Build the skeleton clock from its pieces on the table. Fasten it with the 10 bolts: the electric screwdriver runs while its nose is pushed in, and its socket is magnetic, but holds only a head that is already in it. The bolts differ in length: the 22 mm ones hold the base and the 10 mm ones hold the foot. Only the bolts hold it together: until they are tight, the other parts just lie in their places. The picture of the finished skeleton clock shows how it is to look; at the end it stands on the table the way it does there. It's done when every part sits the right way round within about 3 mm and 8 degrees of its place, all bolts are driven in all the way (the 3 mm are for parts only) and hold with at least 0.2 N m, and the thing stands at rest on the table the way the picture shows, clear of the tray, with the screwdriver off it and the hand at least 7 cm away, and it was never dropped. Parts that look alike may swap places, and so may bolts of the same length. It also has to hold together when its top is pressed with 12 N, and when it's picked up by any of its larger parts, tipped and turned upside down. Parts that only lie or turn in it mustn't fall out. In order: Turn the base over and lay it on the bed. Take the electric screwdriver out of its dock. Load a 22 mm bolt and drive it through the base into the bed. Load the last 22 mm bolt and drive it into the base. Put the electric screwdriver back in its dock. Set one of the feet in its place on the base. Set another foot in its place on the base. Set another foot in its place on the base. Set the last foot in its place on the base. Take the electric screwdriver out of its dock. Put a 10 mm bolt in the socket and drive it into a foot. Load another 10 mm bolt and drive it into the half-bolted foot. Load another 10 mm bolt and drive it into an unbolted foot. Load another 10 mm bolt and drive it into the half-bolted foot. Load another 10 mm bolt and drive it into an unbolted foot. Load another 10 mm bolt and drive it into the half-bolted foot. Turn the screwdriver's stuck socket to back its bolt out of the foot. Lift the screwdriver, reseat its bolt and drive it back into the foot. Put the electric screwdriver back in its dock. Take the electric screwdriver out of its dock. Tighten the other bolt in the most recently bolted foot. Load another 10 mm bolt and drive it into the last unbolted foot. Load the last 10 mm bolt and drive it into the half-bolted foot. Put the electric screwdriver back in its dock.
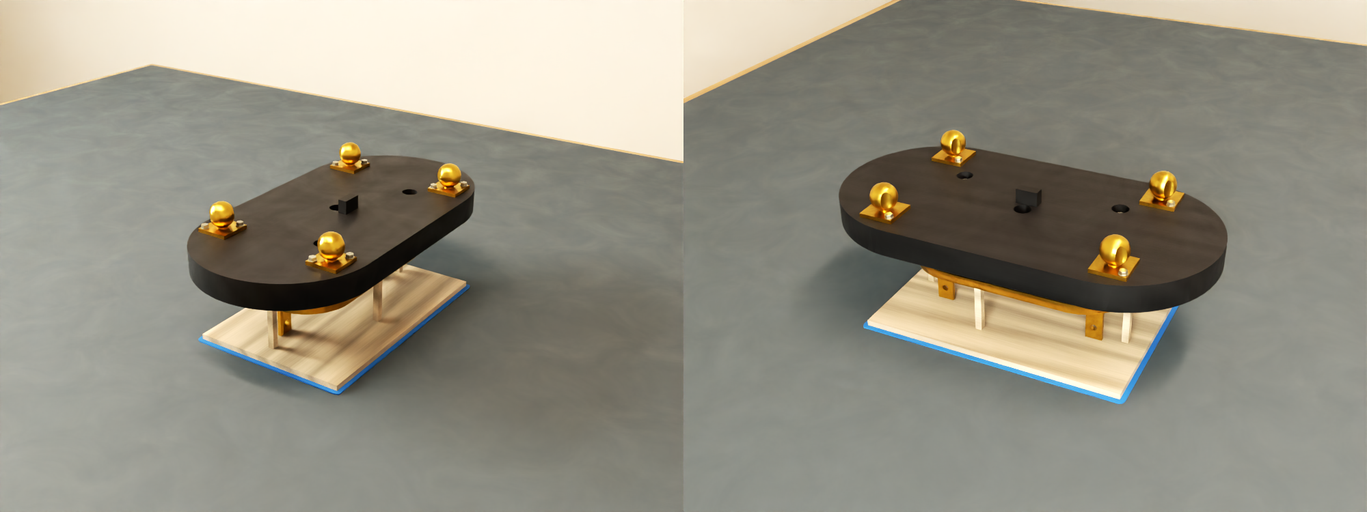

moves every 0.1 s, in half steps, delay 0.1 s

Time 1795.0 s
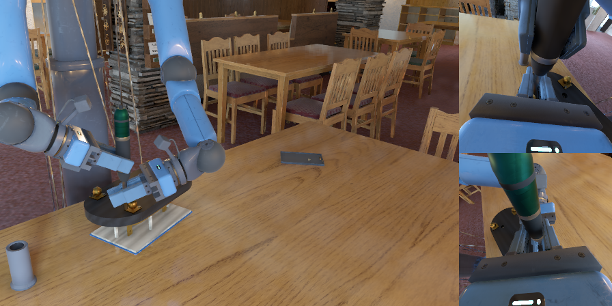C523 R450587453576550541545505411030e374569501 L440606449412529463460496592014e468557540

hold
hold
hold
R498498500499500494500 L504498499497496496500
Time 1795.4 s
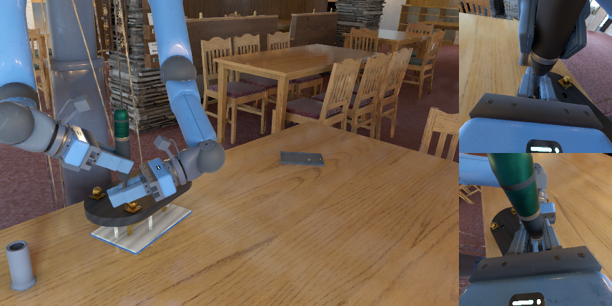C523 R450587453576550541545505411030e374569501 L440606449411529464461496592014e468557539

R498498502497500492500 L506498499497494496500
R503498508491502497500 L506496499494494501500
R505500505490502502500 L506496499494494503500
R500500500497498496500 L506496497500494500500
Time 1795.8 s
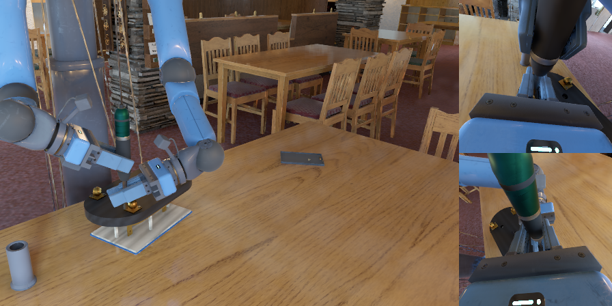C523 R450587453576551539544503410030e374570502 L440606449412527460458497591014e467559542

R495500497503498491500 L504498497503494495500
R491500497502500488500 L504498497501492494500
R494500501497500490500 L504498499497494496500
R503500508490500500500 L506496501494494503500
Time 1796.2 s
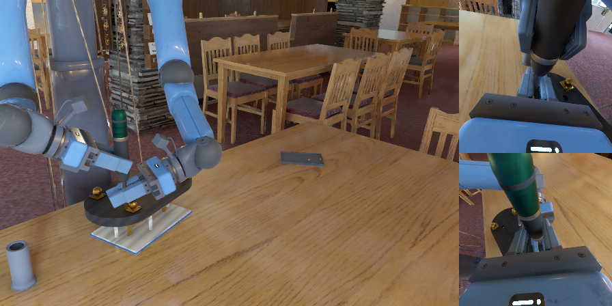C523 R449587452577548542546504411030e374570501 L440606449415531457454496589014e466561544

R507500507490502503500 L508496499495492505500
R502500500498500498500 L508498499500494500500
R497500496503500491500 L506498497501494496500
R495500497502500490500 L504498497501496496500
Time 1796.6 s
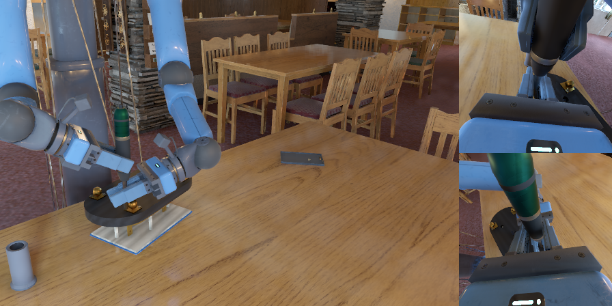C523 R450587453576550541545504411030e374570502 L441606449416529453450496587014e465562547

R498500500497500492500 L502496500498494498500
R505500507490500500500 L504496501494494503500
R507498507490500503500 L504496501495496505500
R502498502498500498500 L504498499500494500500
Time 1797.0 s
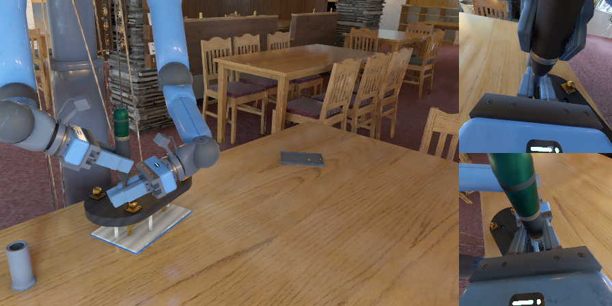C523 R450587453576551540545503411030e374570502 L441606448418527450447497585014e465563549

R497498496501500492500 L502500498503494495500
R493498497500500490500 L502500498501494494500
R496500499497500492500 L502498500497494496500
R503500506492500499500 L504498501494494501500
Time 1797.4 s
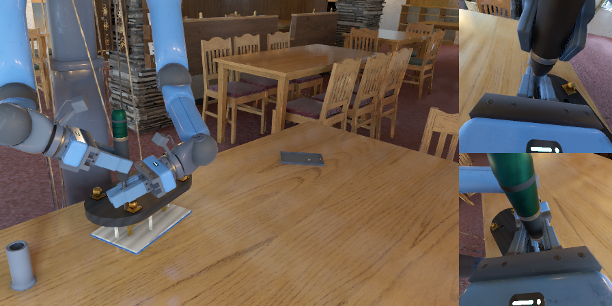C523 R450587452577548541545504411030e374570501 L441606448421530447444496583014e464564550

R507500505490500503500 L504498501497494505500
R504500497498500500500 L504500499500496502500
R497498494501498494500 L502500500504496497500
R491496497500498488500 L500502498501492494500
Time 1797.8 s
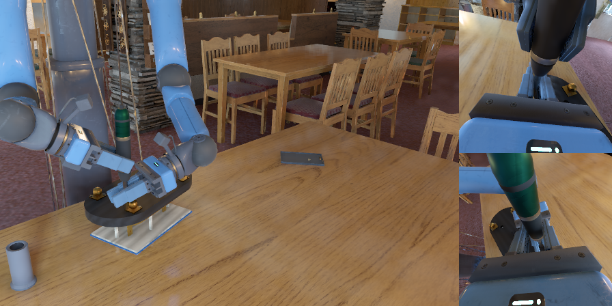C523 R450587452576550541545505411030e374570501 L441606448422528445441496581014e463565552

R494496503497502490500 L502500500497492496500
R503498508490502500500 L504498501494494501500
R507498507490500503500 L504498501494494503500
R502500502498500498500 L504500499500494500500
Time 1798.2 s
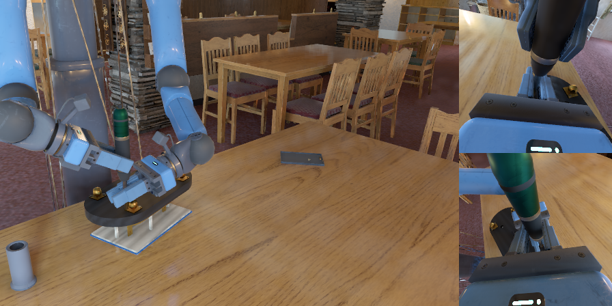C523 R450587453576551540545503411030e374570502 L441606448424528441438497578014e462567555

R497500496503500493500 L502500498504494497500
R493498497502500490500 L502500498501494496500
R496500501497500492500
R505500505492500499500 L504498501494494503500
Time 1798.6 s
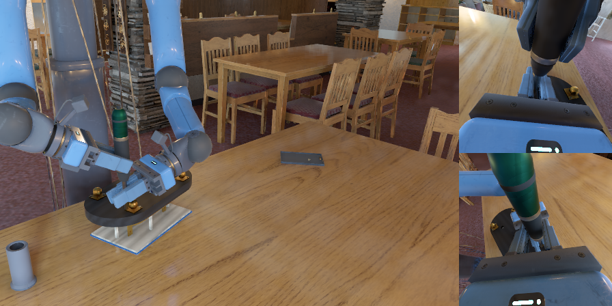C523 R450587452577548541545504411030e374570501 L441606447427530438434497575014e461567556

R507500507490500502500
R502498502498500498500 L504500501500494500500
R497498496503500493500 L504500499504494497500
R493498497502500490500 L502500500503496495500
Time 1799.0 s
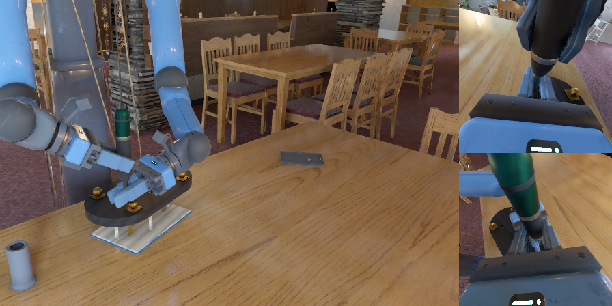C523 R450587453576550541545504411030e374570502 L442606447430528435431496573014e460568558

R496500501497500490500 L502500500497494496500
R503500508490500502500 L504498501494494503500
R507500507491500505500 L506498501497496505500
R502500500498498500500 L504500501502496502500
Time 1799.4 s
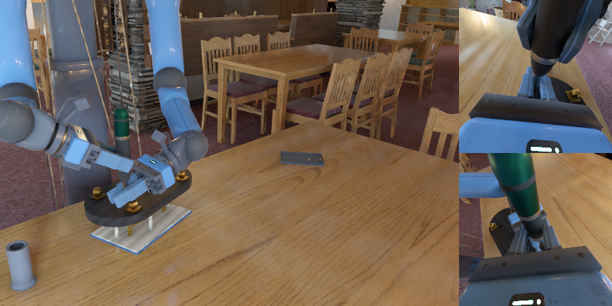C523 R450587453576551540545503411030e374570502 L442606447432527432428497570014e459569560

R495498497503498493500 L504500499504494497500
R491498497502500490500 L502500500501496496500
R492500503497500490500 L502500502497494496500
R501500508492500501500 L504498501496494503500
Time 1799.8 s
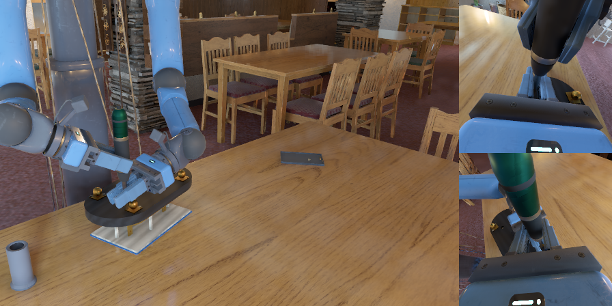C523 R450587452577548541545504411030e374570501 L442606446435530430426497567014e459570562

R505500507492500503500 L506498501497494505500
R500502502498498500500 L504500501500494502500
R495500497503498495500 L502502500504494497500
R491500497502500490500 L500502500501494494500
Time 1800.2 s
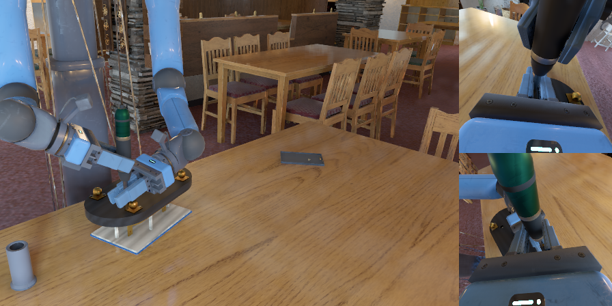C523 R450587453576550541545504411030e374570502 L443606446438528427423496564014e458570563

R494500501499500494500 L500502502500496498500
R503500506492500503500 L502500502497496505500
R505500507491500505500 L504500501497494505500
R502500500498500500500 L502502502500496500500
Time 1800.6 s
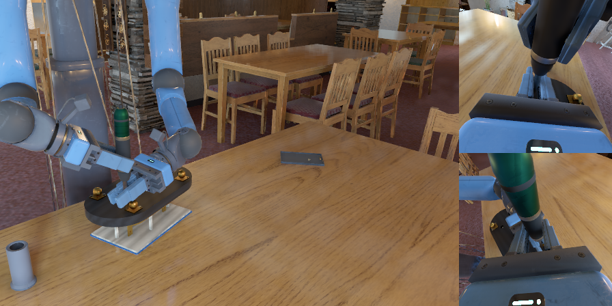C523 R450587453576551540545503411030e374570502 L443606446441527424420497560014e457571565

R495500495503498495500 L502504500504496497500
R491500497501500492500 L500502500501494496500
L502502502499494496500
R503502508490500502500 L504500501496494503500
